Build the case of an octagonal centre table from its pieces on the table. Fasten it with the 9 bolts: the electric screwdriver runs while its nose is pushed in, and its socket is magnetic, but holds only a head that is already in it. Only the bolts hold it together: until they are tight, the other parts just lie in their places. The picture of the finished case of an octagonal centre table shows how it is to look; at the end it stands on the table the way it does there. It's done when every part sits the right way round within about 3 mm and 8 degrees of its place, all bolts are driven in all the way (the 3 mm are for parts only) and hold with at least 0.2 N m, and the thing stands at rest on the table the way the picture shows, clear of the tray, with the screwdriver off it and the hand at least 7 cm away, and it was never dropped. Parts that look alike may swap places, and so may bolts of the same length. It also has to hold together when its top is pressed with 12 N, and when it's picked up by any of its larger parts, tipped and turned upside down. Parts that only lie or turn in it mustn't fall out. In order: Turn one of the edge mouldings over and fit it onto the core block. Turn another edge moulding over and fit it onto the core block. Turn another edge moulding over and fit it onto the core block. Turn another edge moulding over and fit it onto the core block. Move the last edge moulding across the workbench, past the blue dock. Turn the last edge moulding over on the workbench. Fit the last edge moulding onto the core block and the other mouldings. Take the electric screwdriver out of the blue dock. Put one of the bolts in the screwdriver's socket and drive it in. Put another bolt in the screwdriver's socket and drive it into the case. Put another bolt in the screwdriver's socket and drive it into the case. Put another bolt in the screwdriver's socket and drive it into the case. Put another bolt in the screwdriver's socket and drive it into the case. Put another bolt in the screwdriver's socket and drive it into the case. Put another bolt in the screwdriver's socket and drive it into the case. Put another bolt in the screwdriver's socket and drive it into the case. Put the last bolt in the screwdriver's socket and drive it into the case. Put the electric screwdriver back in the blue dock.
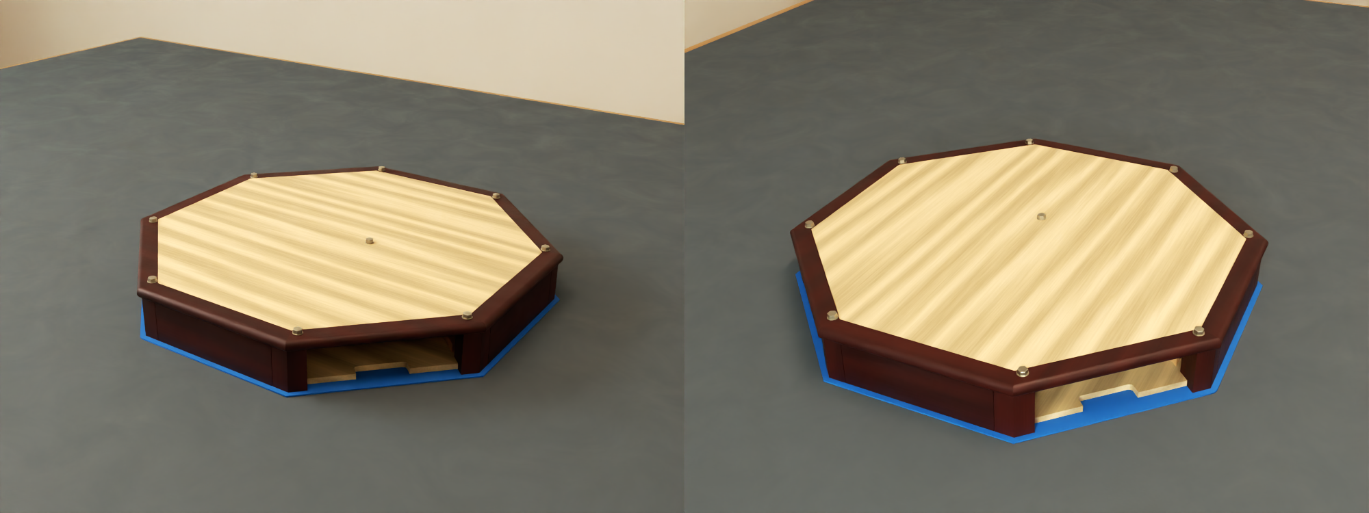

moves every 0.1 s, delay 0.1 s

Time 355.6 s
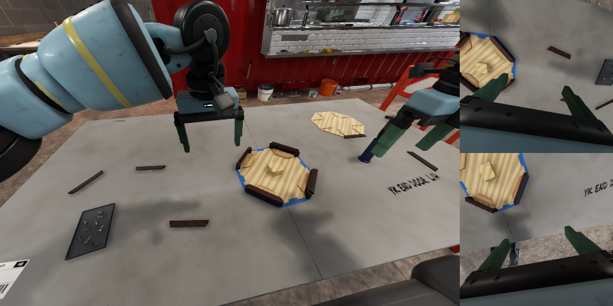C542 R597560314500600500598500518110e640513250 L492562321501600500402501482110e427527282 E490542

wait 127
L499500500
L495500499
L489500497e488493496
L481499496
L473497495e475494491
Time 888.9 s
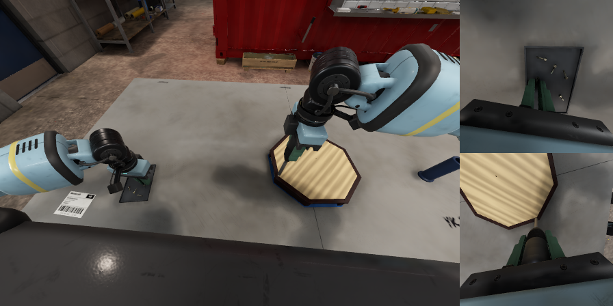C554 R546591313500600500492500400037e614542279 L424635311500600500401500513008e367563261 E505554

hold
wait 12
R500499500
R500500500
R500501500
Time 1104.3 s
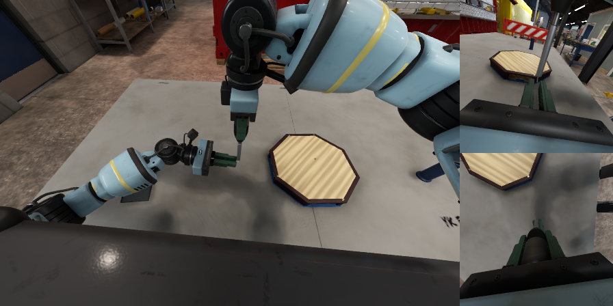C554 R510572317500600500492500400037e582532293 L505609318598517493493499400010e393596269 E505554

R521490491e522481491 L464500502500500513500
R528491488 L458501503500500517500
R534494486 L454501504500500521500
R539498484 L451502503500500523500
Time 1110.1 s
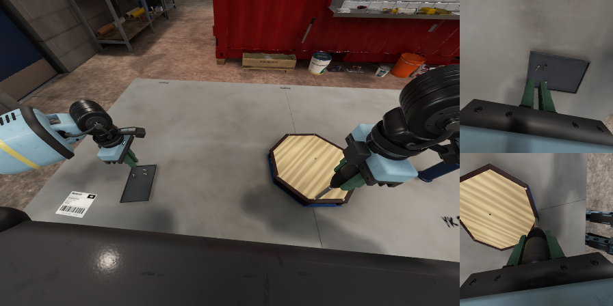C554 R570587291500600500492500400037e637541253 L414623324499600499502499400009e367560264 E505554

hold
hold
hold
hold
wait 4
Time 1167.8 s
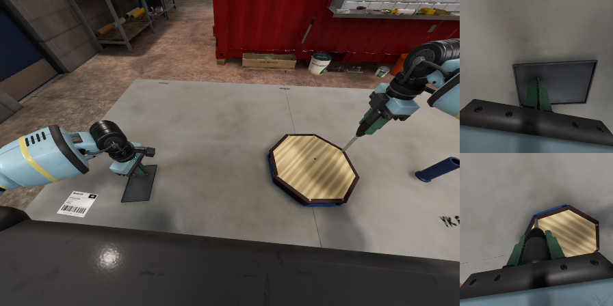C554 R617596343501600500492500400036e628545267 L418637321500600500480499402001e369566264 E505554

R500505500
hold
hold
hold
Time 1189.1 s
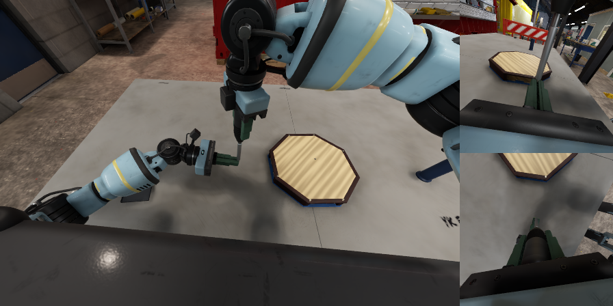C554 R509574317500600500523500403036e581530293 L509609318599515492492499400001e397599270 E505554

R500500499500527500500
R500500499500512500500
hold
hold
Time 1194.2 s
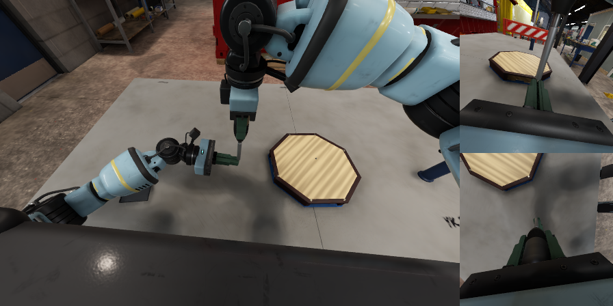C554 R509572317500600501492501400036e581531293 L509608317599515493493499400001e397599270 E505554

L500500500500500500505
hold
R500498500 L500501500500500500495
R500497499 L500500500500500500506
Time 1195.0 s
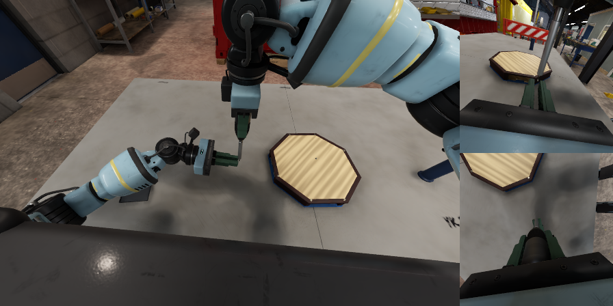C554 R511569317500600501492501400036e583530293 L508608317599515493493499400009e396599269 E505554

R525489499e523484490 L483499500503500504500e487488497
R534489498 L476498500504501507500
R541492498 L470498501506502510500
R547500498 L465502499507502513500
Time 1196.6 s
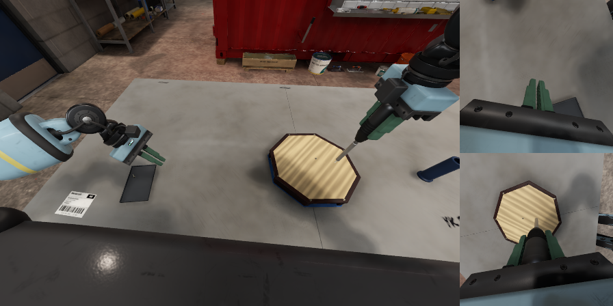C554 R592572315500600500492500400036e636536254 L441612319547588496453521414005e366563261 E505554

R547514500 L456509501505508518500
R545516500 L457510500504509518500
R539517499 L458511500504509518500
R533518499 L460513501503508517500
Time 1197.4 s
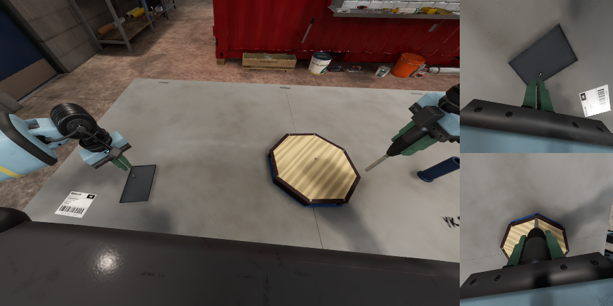C554 R619586314500600500492500400036e642541241 L409622319502600499430501429005e363559256 E505554

R500502500 L495503500
L499502499500500501500
hold
hold
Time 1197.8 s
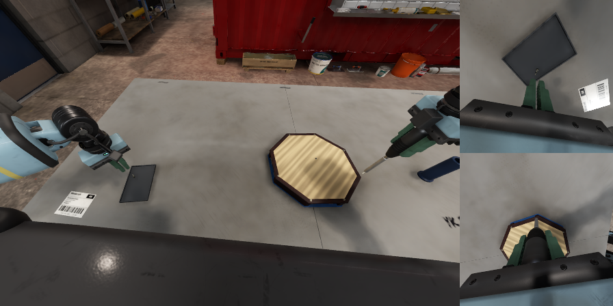C554 R619587314500600500492500400036e642541241 L408622319500600500429500429005e363559256 E505554

hold
hold
hold
hold
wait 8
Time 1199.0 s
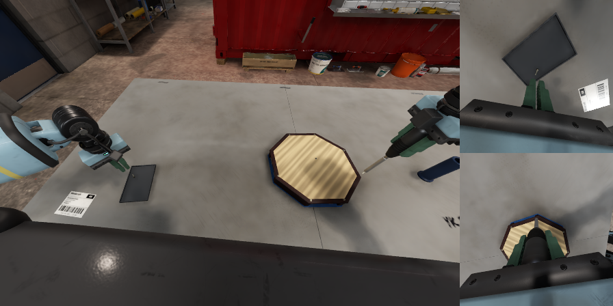C554 R619587314500600500492500400036e642541241 L408622319500600500429500429005e363559256 E505554

hold
hold
hold
hold
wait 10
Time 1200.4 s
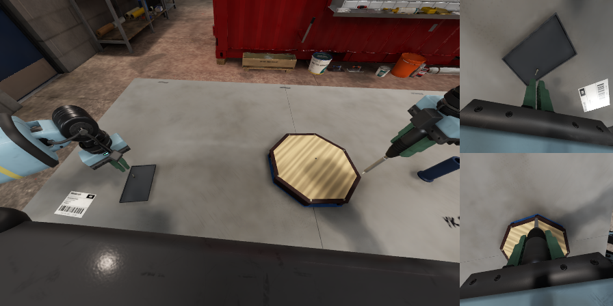C554 R619587314500600500492500400036e642541241 L408622319500600500429500429005e363559256 E505554

hold
hold
hold
hold
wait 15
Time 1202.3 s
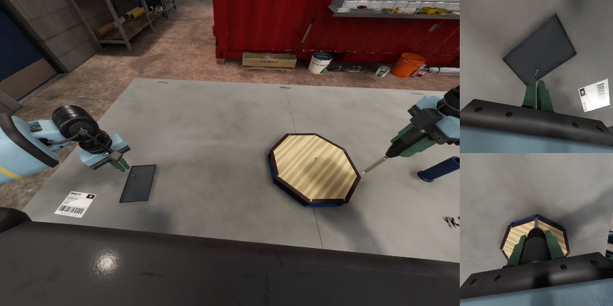C554 R619587314500600500492500400036e642541241 L408622319500600500429500429005e363559256 E505554

hold
hold
hold
hold
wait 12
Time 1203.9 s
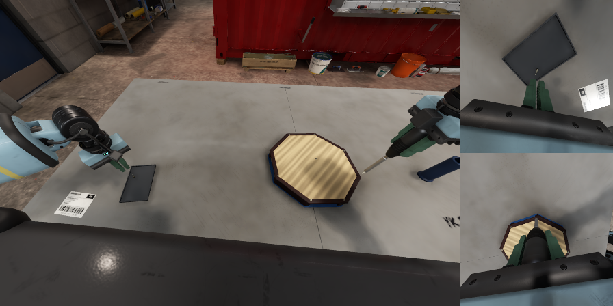C554 R619587314500600500492500400036e642541241 L408622319500600500429500429005e363559256 E505554

hold
hold
hold
hold
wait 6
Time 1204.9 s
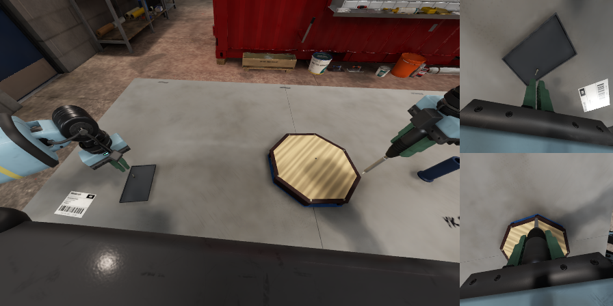C554 R619587314500600500492500400036e642541241 L408622319500600500429500429005e363559256 E505554

hold
hold
hold
hold
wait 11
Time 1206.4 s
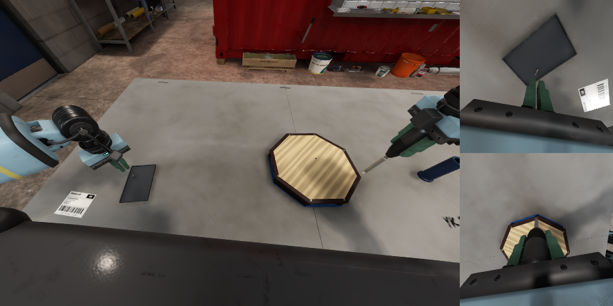C554 R619587314500600500492500400036e642541241 L408622319500600500429500429005e363559256 E505554

hold
hold
hold
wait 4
R499500500 L500503500
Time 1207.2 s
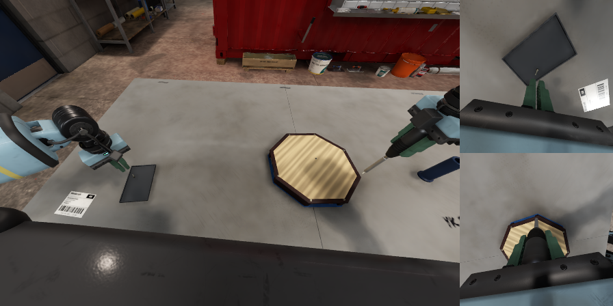C554 R619587314500600500492500400036e642541241 L408622319500600500429500429005e363559256 E505554

R498502500 L500509500500498500500
R497504500 L500516500500497500500
R496506501 L501521500500497500500
R496506501 L501520500500498500500
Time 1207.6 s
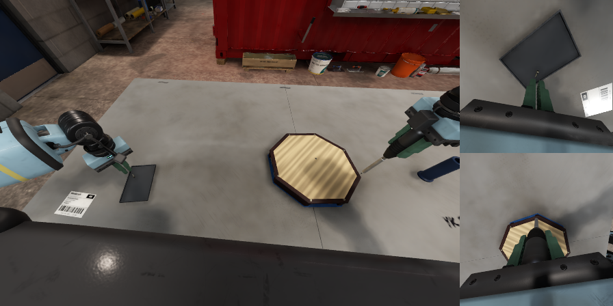C554 R618589314500600500492500400036e642541241 L408629319500600500432500427005e364562257 E505554

R497504500 L500515500
R499502499 L499509500
R500501500 L499506499
R500501500 L500503499
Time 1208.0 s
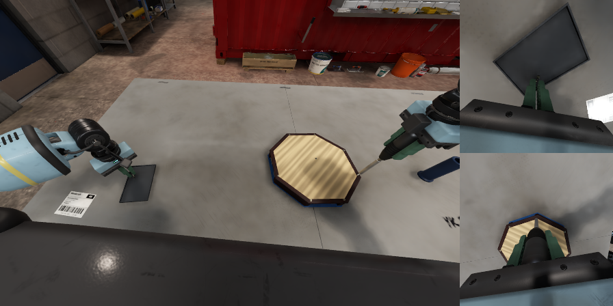C554 R618591314500600500492500400036e642542241 L408634319499600500432499426005e365563257 E505554

L502501498
L504500497
L505500496
L506499495e500496500
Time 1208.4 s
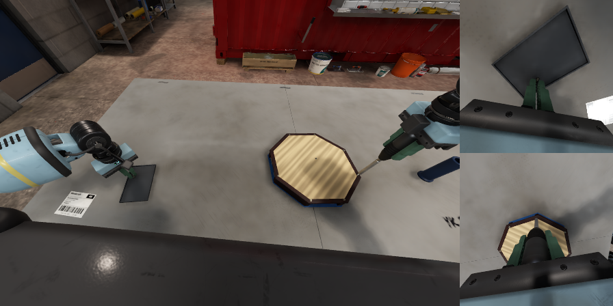C554 R618591314500600500492500400036e642542241 L409634318499600500432500426005e365563257 E505554

L506499495
L506499496
L505501496
L503501498500500500497
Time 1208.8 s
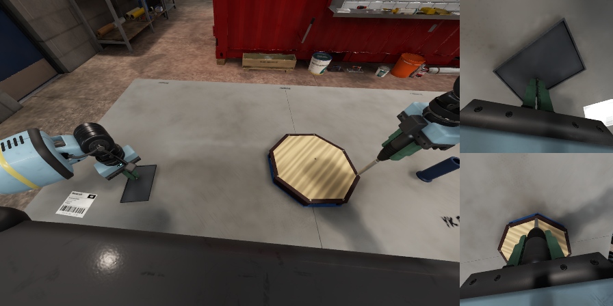C554 R618592315500600500492500400036e642542242 L412635316499600500432500426005e365564257 E505554

hold
L499501500500500500514
L497502501
hold
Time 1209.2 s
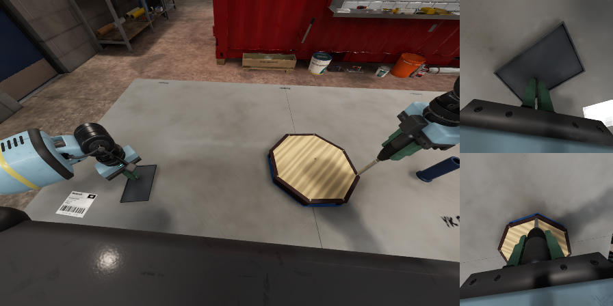C554 R618592315500600500492500400036e642542242 L412635316499600500432499426019e365564257 E505554

L499501501
L500502501
L500503500
L500502500
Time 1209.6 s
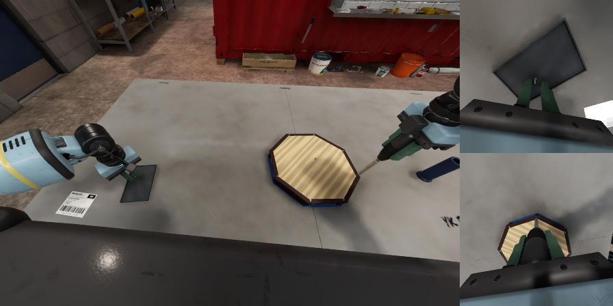C554 R618592315500600500492500400036e642542242 L412636317499600500432499426019e365564257 E505554

L499501500
L500501500
L500501500
hold
L500500500500500500481
hold
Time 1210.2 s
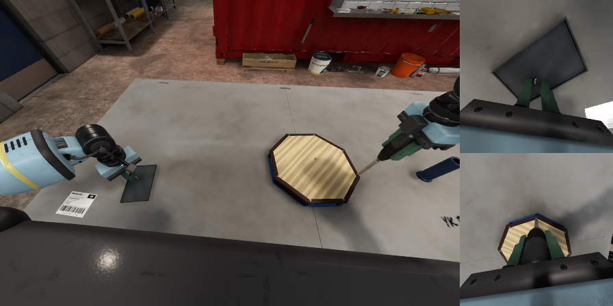C554 R618592315500600500492500400036e642542242 L412636317499600500432500426019e365564257 E505554

hold
hold
hold
hold
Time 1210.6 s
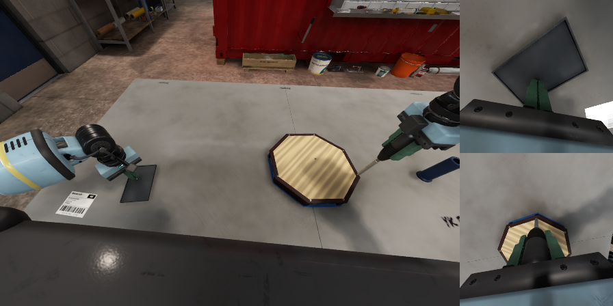C554 R618592315500600500492500400036e642542242 L412636317499600500432500426001e365564257 E505554

hold
hold
hold
hold
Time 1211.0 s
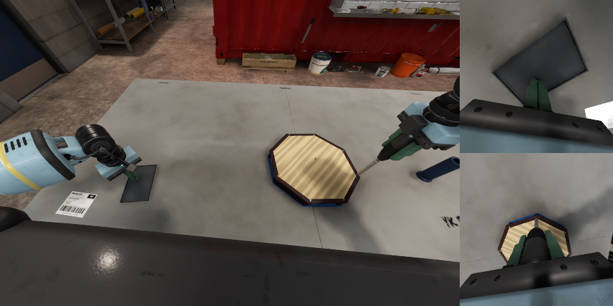C554 R618592315500600500492500400036e642542242 L412636317499600500432500426001e365564257 E505554

hold
hold
hold
hold
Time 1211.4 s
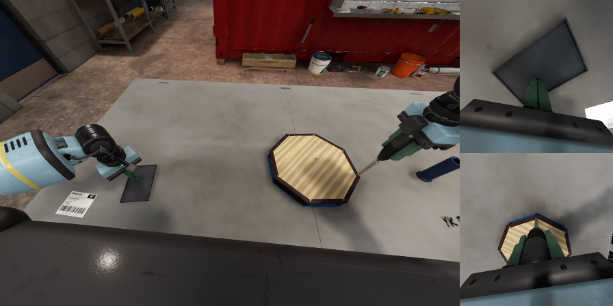C554 R618592315500600500492500400036e642542242 L412636317499600500432500426001e365564257 E505554

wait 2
R500500500
R500501500
R500502500
R500503500
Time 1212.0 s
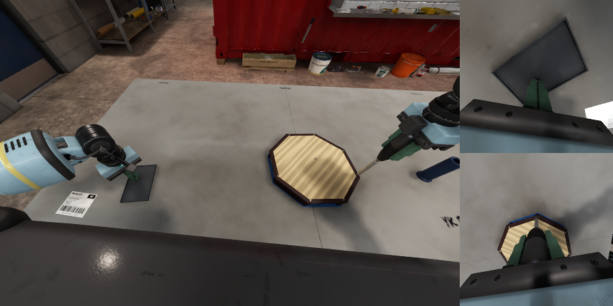C554 R618593315500600500492500400036e642543242 L412636317499600500432500426001e365564257 E505554

hold
R500500500
hold
hold
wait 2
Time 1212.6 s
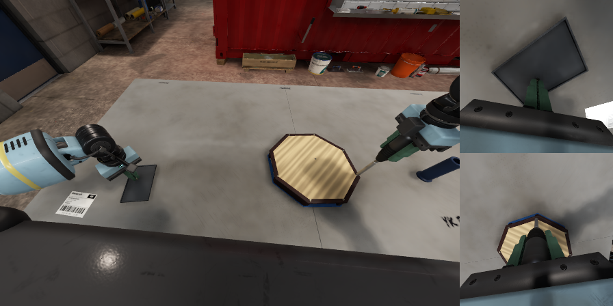C554 R618594315500600500492500400036e642543242 L412636317499600500432500426001e365564258 E505554

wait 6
R500500500
R500502500
R500504500
R500506500
hold
R500504499
R500504499
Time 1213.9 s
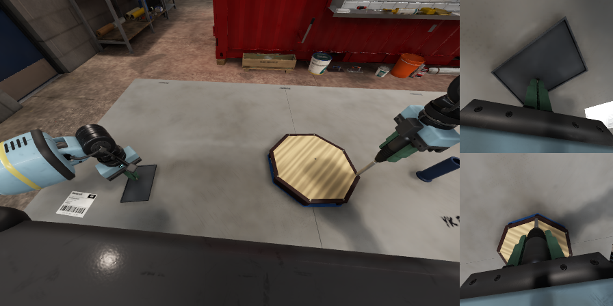C554 R618594315500600500492500400036e642543242 L412636317499600500432500426001e365564258 E505554

R500505500
R500505500499500500500
hold
hold
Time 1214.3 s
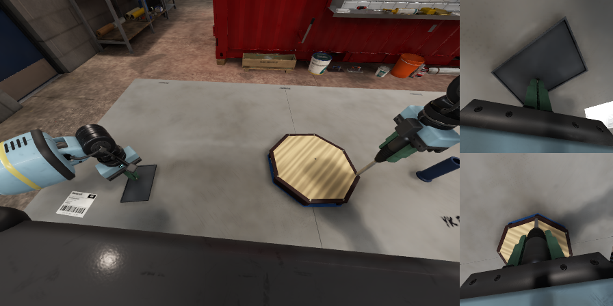C554 R618595315500600500492500400036e642543242 L412636317499600500432500426001e365564258 E505554

R500505499
hold
R500505499
hold
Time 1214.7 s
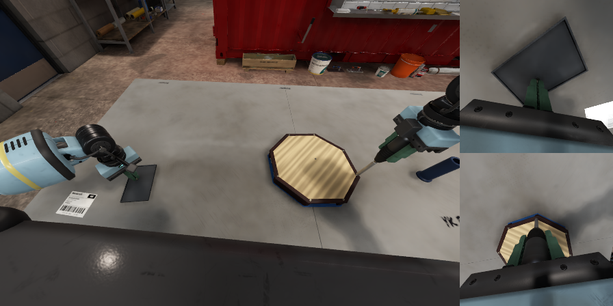C554 R618595315501600500492500400036e642543242 L412636317499600500432500426001e365564258 E505554

R501505499
R501506499
hold
R500505500
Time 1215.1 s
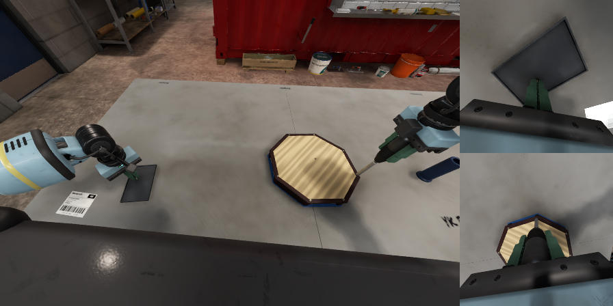C554 R618595315500600500492500400036e642543242 L412636317499600500432500426001e365564258 E505554

hold
hold
R500505499
R500506499
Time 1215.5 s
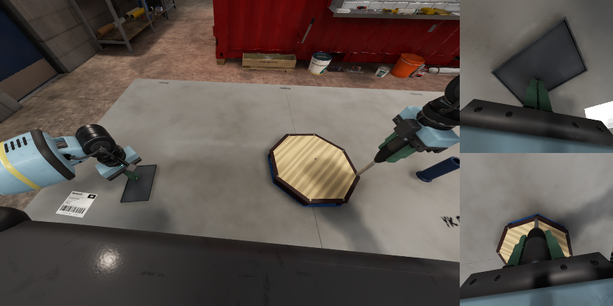C554 R618595315500600500492500400036e642543242 L412636317499600500432500426001e365564258 E505554

hold
hold
hold
hold
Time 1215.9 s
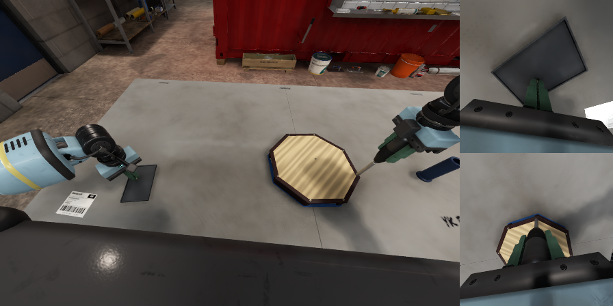C554 R618595315501600500492500400036e642543242 L412636317499600500432500426001e365564258 E505554

hold
hold
R500506499
hold
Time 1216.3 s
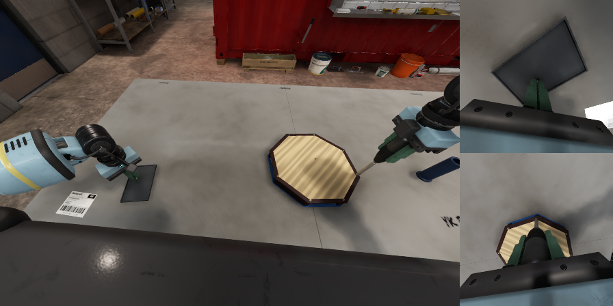C554 R618595315501600500492500400036e642543242 L412636317499600500432500426001e365564258 E505554

hold
hold
hold
hold
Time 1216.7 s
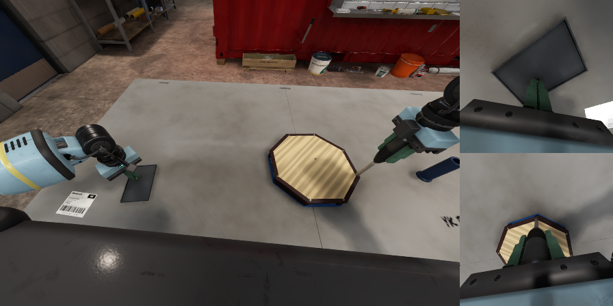C554 R618596315501600500492500400036e642543242 L412636317499600500432500426001e365564258 E505554

R500506499
hold
hold
hold
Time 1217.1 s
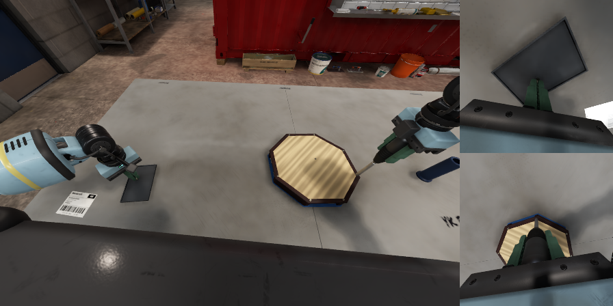C554 R618596315501600500492500400036e642544242 L412636317499600500432500426001e365564258 E505554

hold
hold
hold
hold
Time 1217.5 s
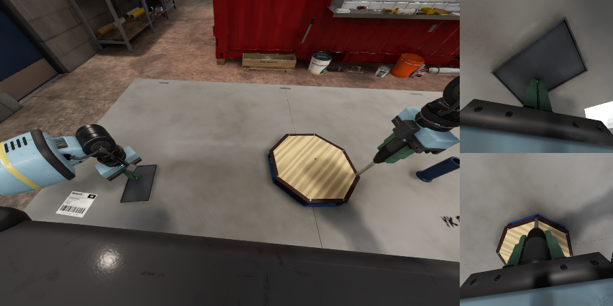C554 R618596315501600500492500400036e642544242 L412636317499600500432500426001e365564258 E505554

hold
hold
R500505500e494554504
hold
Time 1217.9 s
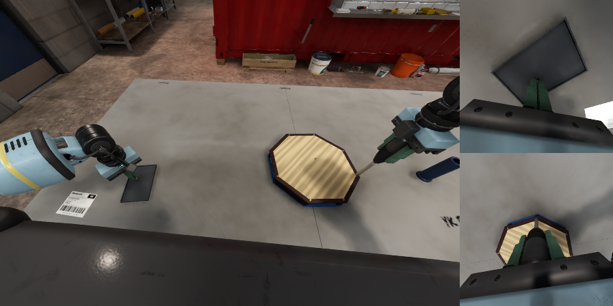C554 R618596315501600500493500400036e642546243 L412636317499600500432500426001e365564258 E505554

R502506499
hold
R502505498
hold
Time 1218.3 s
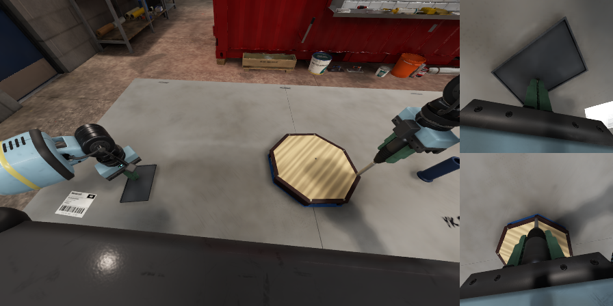C554 R618596315500600500492500400036e641556243 L412635317499600500432500426001e365564257 E505554

hold
R500506500
hold
hold
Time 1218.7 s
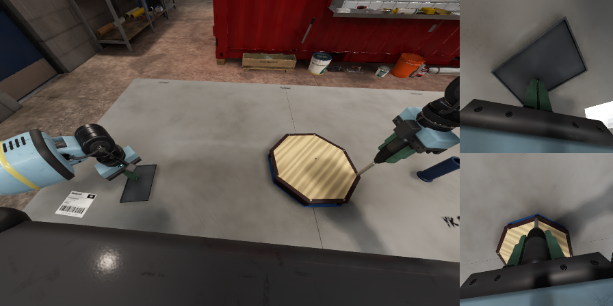C554 R618596315500600500492500400036e641556243 L412636317499600500432500426001e365564257 E505554

hold
hold
hold
hold
Re499507499
